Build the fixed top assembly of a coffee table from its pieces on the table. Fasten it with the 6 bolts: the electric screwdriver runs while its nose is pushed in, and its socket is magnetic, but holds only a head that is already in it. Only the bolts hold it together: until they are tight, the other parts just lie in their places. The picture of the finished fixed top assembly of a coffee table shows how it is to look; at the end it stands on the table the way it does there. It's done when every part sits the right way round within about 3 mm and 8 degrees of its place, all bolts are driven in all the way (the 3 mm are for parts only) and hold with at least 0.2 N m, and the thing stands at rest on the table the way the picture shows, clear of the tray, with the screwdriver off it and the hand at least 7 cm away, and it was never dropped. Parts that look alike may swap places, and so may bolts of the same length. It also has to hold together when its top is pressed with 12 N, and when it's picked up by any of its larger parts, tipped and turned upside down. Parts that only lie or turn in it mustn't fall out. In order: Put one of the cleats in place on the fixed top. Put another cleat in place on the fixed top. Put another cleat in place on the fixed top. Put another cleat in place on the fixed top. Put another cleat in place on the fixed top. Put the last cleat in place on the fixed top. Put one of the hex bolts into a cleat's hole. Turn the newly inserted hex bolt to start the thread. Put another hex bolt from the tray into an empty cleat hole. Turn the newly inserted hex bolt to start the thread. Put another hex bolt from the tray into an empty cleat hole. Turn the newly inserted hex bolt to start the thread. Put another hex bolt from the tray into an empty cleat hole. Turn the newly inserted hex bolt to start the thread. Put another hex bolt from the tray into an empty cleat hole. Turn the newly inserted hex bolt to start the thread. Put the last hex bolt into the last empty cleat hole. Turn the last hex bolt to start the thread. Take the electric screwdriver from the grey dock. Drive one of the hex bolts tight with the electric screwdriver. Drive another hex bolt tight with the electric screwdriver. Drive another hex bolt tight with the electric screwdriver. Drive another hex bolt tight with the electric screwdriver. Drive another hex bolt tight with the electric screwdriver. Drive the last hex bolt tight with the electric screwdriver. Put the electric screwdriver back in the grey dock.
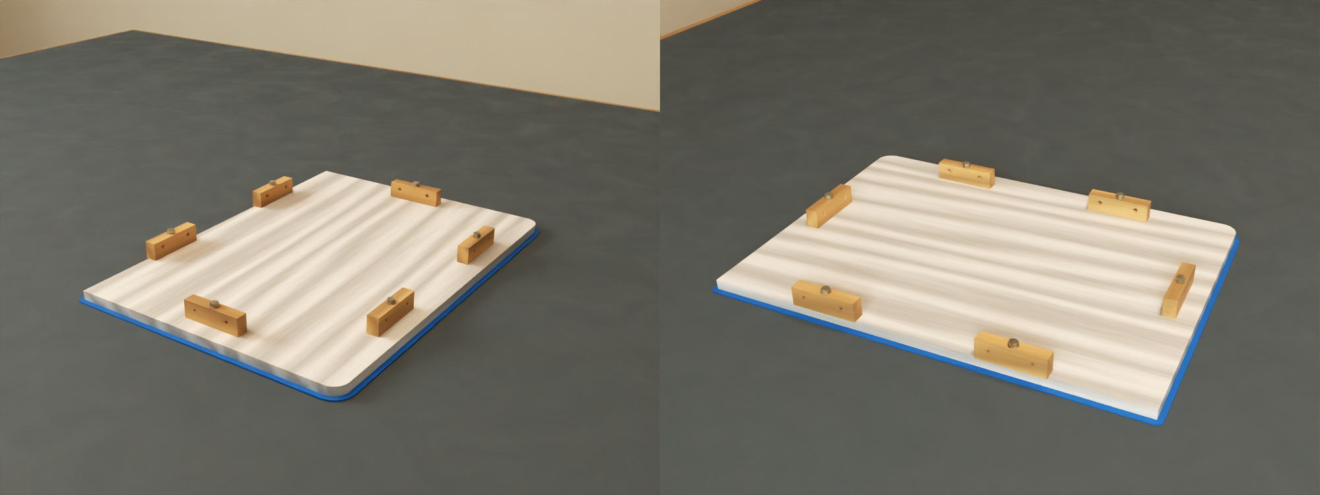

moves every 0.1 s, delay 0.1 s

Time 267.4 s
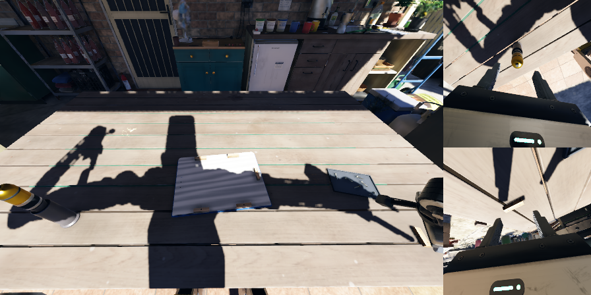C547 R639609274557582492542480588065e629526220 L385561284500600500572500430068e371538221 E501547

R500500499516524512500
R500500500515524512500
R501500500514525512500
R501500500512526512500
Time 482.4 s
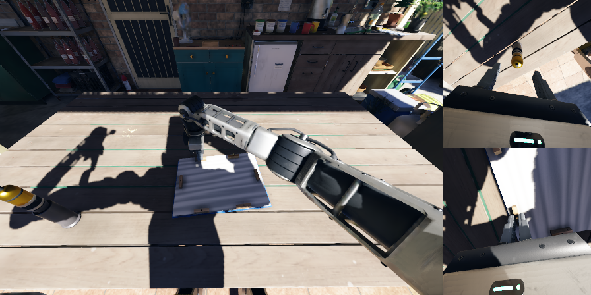C547 R479613341500600500509500400014e536559296 L386563284500600499572500430068e371538221 E501547

hold
R500498500
R501492500
R506488499500501500500
R518491497499502499500
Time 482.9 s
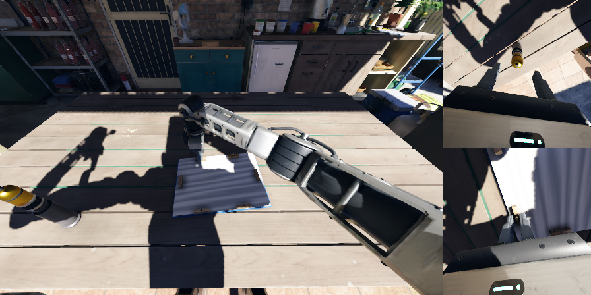C547 R480610341500600501509501400014e537558297 L386563284500600500572500430068e371538221 E501547

R531495495498504498500
R542498494498505497500e535513500
R549499493498506496500
R554500492497506495500
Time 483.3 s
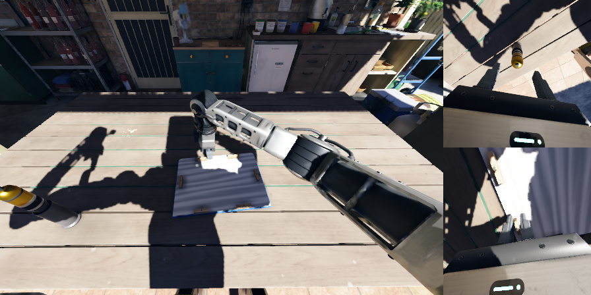C547 R494609339503600498503498400014e553563297 L386563284500600500572500430068e371538221 E501547

R555500492497506495524
R554501491498506496500
R554501492498507496500
R555501492498507495500e543495492
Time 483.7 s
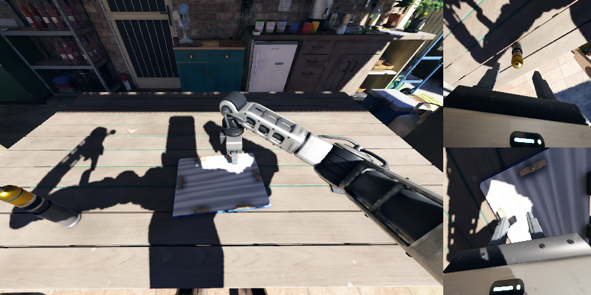C547 R521609335510599494491495400038e572566294 L386563284500600500572500430068e371538221 E501547

R556501492498506495500e543488491
R555500492498506495500e542485489
R554501492498506495500
R553500493498506495500
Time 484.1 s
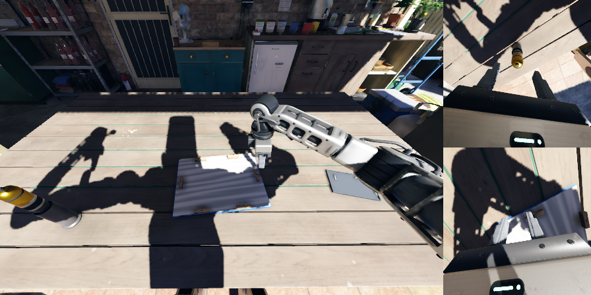C547 R542609332516598491483494402038e590561289 L386563284500600500572500430068e371538221 E501547

R553499492498506495500
R552500491498506495500
R552501492499506495500
R553500493499506495500
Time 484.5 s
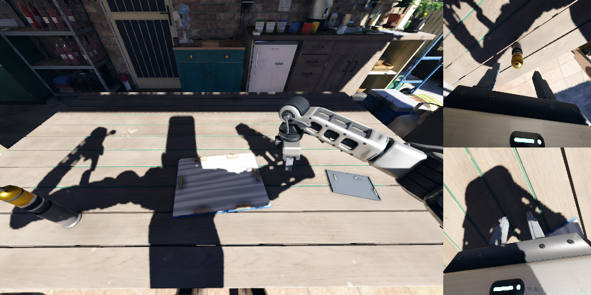C547 R565609328522597487473493404038e603558281 L386563284500600499572500430068e371538221 E501547

R553500493499506495500
R553500492499506495500
R553500491499506494500
R552499491500506494500
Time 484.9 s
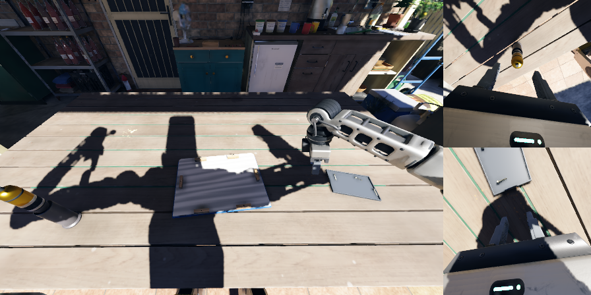C547 R589609325528595484464495407038e613554272 L386563284500600500572500430068e371538221 E501547

R551498492500506495500
R552499492500506495500
R552501492500506494500
R549505493499505495500
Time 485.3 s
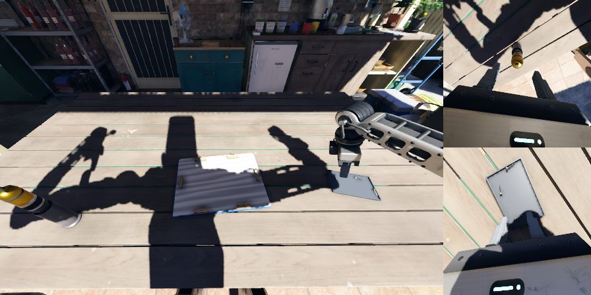C547 R612609321534592481455498411038e619550264 L386563284500600500572500430068e371538221 E501547

R542508495500504496500
R528508497500503497500
R514505498
R505502500500500499500
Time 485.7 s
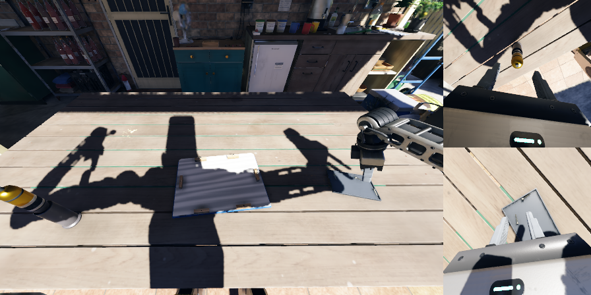C547 R627612319537590478450500413038e620549262 L386563284500600500572500430068e371538221 E501547

R501500500
hold
hold
hold
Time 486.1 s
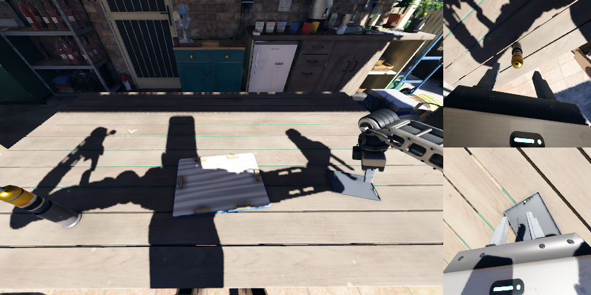C547 R628612319538590478450500413038e620549262 L386563284500600500572500430068e371538221 E501547

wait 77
R500500500500500500471
R500503500
R500508501500499500500
R500512501500498500500
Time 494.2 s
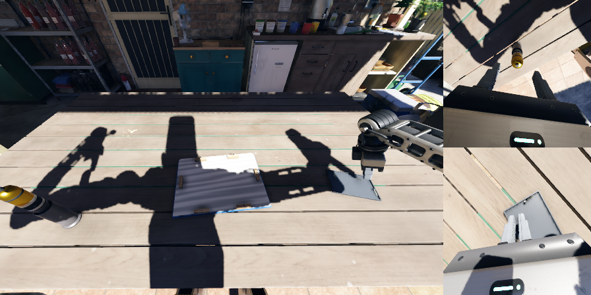C547 R628614320538590479451500413009e620550262 L386563284500600500572500430068e371538221 E501547

R500513501500498500500
R500510501
R500506501
R501503500
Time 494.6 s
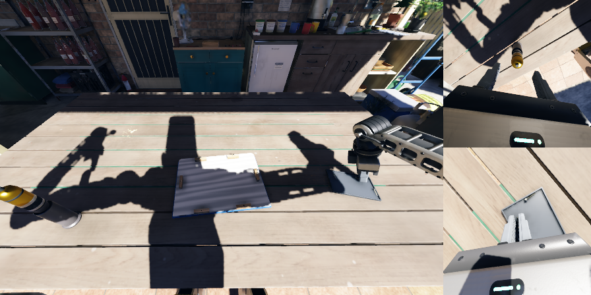C547 R628618320538590479452500412009e619552262 L386563284500600500572500430068e371538221 E501547

R500502500
R500502500
hold
R500501500500499500491
hold
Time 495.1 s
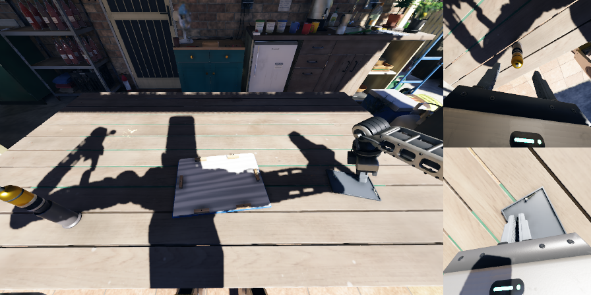C547 R628619320539590479452500412009e619552262 L386563284500600500572500430068e371538221 E501547

R500501499500500500500
hold
hold
hold
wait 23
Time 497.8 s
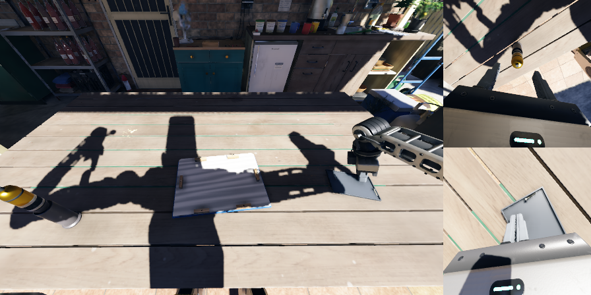C547 R628618320539590480453500412002e619552262 L386563284500600500572500430068e371538221 E501547

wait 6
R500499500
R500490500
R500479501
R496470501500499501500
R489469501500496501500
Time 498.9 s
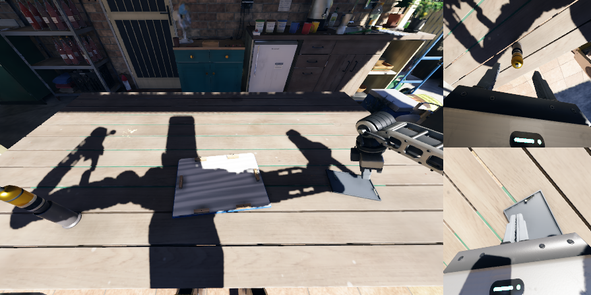C547 R626609320538590480454500411002e621549261 L386563284500600499572500430068e371538221 E501547

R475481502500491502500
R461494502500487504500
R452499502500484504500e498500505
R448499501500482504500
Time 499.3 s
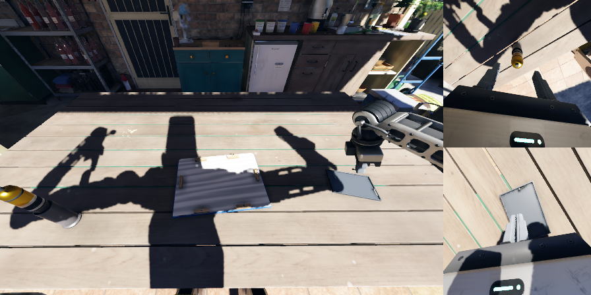C547 R612605321538592487471499404003e621548262 L386563284500600499572500430068e371538221 E501547

R446500502500481504500
R446502503501481503500
R446502502501481503500
R446501501501481502500
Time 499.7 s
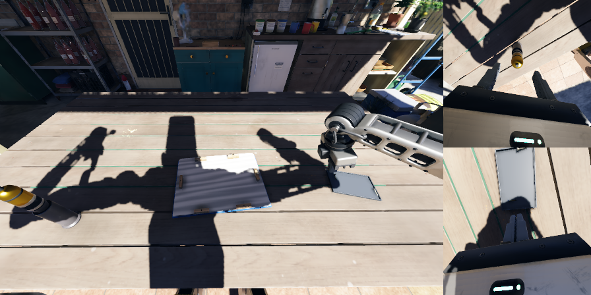C547 R585605321535594500503499400002e616551268 L386563284500600499572500430068e371538221 E501547

R446501502501481501500
R445501502501481501500
R446499502501480500500e476506525
R446498502501480500500e475498528
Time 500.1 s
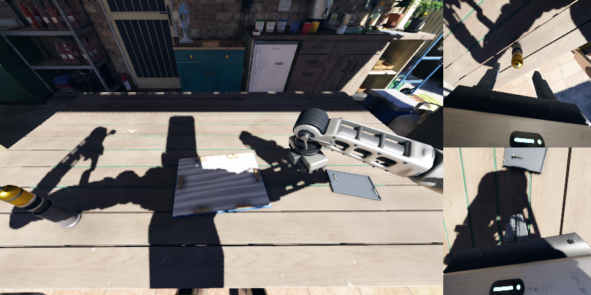C547 R564605322533594511529501404002e607555278 L386563284500600500572500430068e371538221 E501547

R445499503501481500500e472492531
R445500503502481499500e467491531
R446500503502481498500e464489530
R447501503502481497500
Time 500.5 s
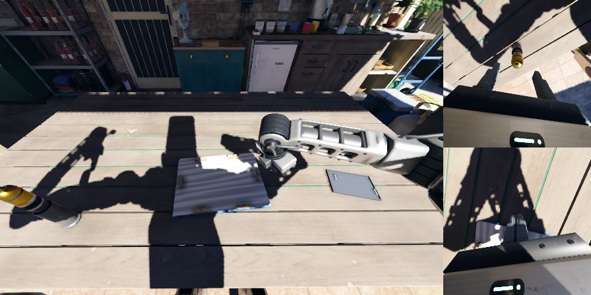C547 R537605323530592524558502419002e593551292 L386563284500600499572500430068e371538221 E501547

R447501504502482497500e458495523
R450504504502483497500e457490521
R460517503501486497500
R472528501501490498500
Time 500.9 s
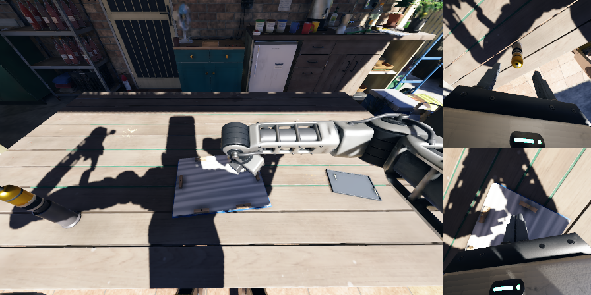C547 R518610325529590532576500435002e575549300 L386563284500600499572500430068e371538221 E501547

R486525500
R496515500
R500508500
R500505500500499500500
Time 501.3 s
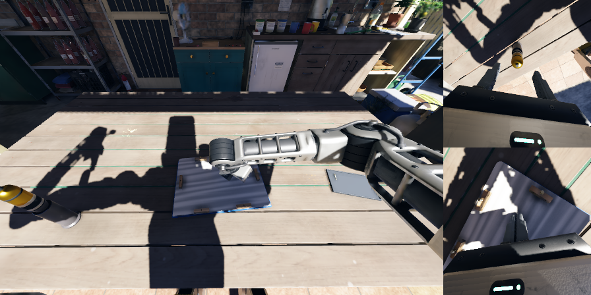C547 R515616325528590534577500436002e571553300 L386562284500600500572500430068e371538221 E501547

hold
R500500500500500500500
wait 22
R500500500500500500514
R500500500500500500510
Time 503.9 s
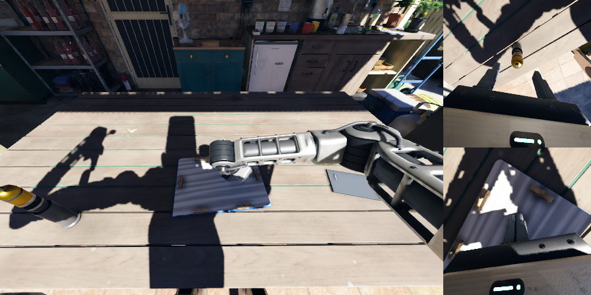C547 R515616325528590534577500437002e571554300 L386563284500600499572500430068e371538221 E501547

hold
hold
hold
R500494499502500499500
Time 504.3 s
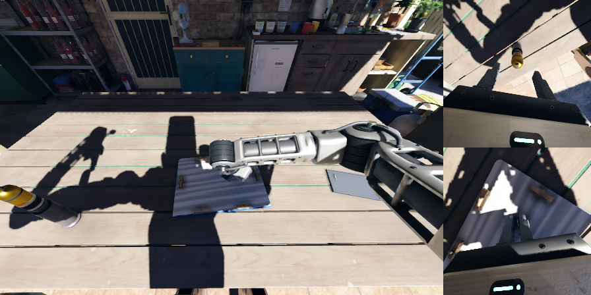C547 R515616325528590534577500437012e571554300 L386563284500600499572500430068e371538221 E501547

R499487497504500497526
R497485496509500492500e482486507
R495488495515500486500e466480511
R495492496516500487500e464483509
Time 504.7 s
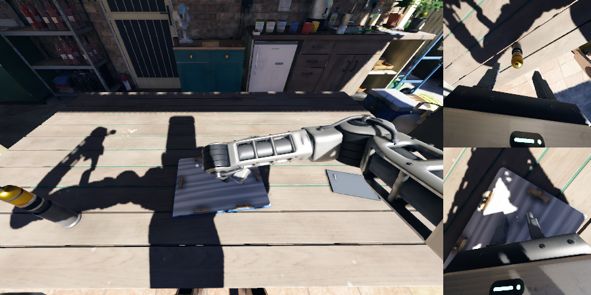C547 R514611323540578549578500437038e563548302 L386563284500600499572500430068e371538221 E501547

R497496497512500491500
R499497498506500495500e485495501
R500499499502500498500
hold
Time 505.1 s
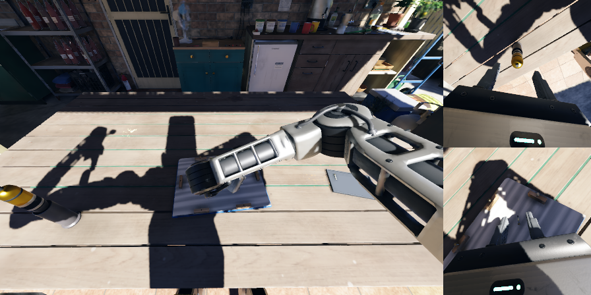C547 R513610322544571555578500437038e555546303 L386563284500600500572500430068e371538221 E501547

hold
hold
hold
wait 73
R500501500500500500475
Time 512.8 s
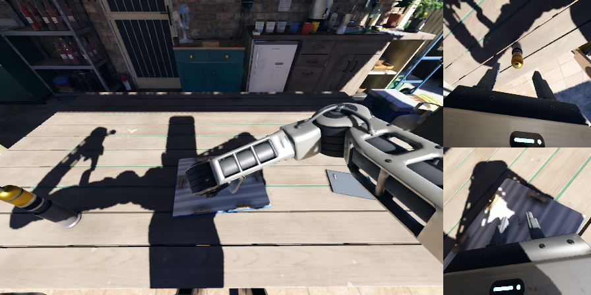C547 R513610322544571555578500437038e556546303 L386563284500600500572500430068e371538221 E501547

R500506500500502500500
R500511501500503500500e493501500
R500512501500503500500
R499510501500502500500e492499500
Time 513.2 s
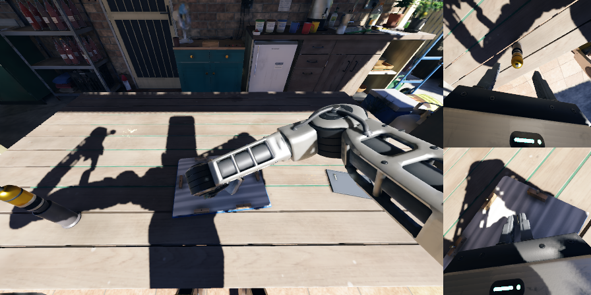C547 R513613322546571553575500434013e554546303 L386563284500600499572500430068e371538221 E501547

R499508500500501500500
R500505500
R500503500
R500502500
